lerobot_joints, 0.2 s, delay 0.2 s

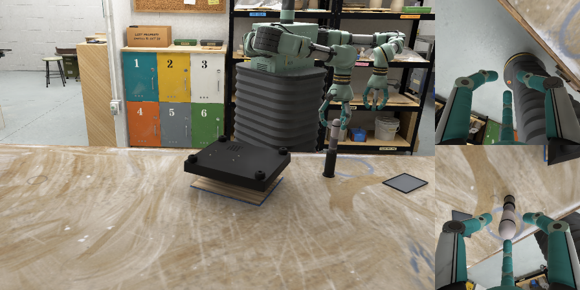R joints 103 39 -109 105 -113 92 55, 497 -199 216, 4 -2 -100, -95 32 -4, 62, tips 0 -39 146, 34 19 147, -34 20 146. L joints 90 50 -97 125 -126 102 -16, 401 219 188, 0 0 -100, 49 -87 0, 39, tips 0 27 146, 24 -14 146, -24 -14 146. Torso joints 393. Base. Camera 1242 -1328 641, -74 56 -38, 60 80 1
{"right_j1.pos": 102.6, "right_j2.pos": 39.2, "right_j3.pos": -108.9, "right_j4.pos": 105.4, "right_j5.pos": -113.2, "right_j6.pos": 91.8, "right_j7.pos": 55.5, "right_grip.pos": 43, "right_thumb_x.pos": 0.0, "right_thumb_y.pos": -38.7, "right_thumb_z.pos": 146.4, "right_index_x.pos": 34.0, "right_index_y.pos": 19.2, "right_index_z.pos": 146.6, "right_middle_x.pos": -33.7, "right_middle_y.pos": 19.6, "right_middle_z.pos": 146.3, "left_j1.pos": 90.3, "left_j2.pos": 50.4, "left_j3.pos": -96.6, "left_j4.pos": 125.4, "left_j5.pos": -125.7, "left_j6.pos": 102.0, "left_j7.pos": -16.5, "left_grip.pos": 28, "left_thumb_x.pos": 0.0, "left_thumb_y.pos": 27.5, "left_thumb_z.pos": 146.3, "left_index_x.pos": 24.0, "left_index_y.pos": -13.8, "left_index_z.pos": 146.4, "left_middle_x.pos": -23.9, "left_middle_y.pos": -13.8, "left_middle_z.pos": 146.4, "t1.pos": 392.6, "forward.pos": 0.0, "left.pos": 0.0, "turn_left.pos": 0.0}

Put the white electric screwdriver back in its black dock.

{"right_j1.pos": 108.2, "right_j2.pos": 39.1, "right_j3.pos": -107.7, "right_j4.pos": 104.6, "right_j5.pos": -109.6, "right_j6.pos": 96.9, "right_j7.pos": 51.7, "right_grip.pos": 44, "right_thumb_x.pos": 0.0, "right_thumb_y.pos": -38.2, "right_thumb_z.pos": 146.2, "right_index_x.pos": 34.1, "right_index_y.pos": 19.4, "right_index_z.pos": 146.6, "right_middle_x.pos": -33.3, "right_middle_y.pos": 20.1, "right_middle_z.pos": 146.2, "left_j1.pos": 90.3, "left_j2.pos": 50.4, "left_j3.pos": -96.6, "left_j4.pos": 125.4, "left_j5.pos": -125.6, "left_j6.pos": 102.0, "left_j7.pos": -16.5, "left_grip.pos": 28, "left_thumb_x.pos": 0.0, "left_thumb_y.pos": 26.9, "left_thumb_z.pos": 146.3, "left_index_x.pos": 24.0, "left_index_y.pos": -14.0, "left_index_z.pos": 146.3, "left_middle_x.pos": -23.9, "left_middle_y.pos": -13.4, "left_middle_z.pos": 146.2, "t1.pos": 392.6, "forward.pos": 0.0, "left.pos": 0.0, "turn_left.pos": 0.0}
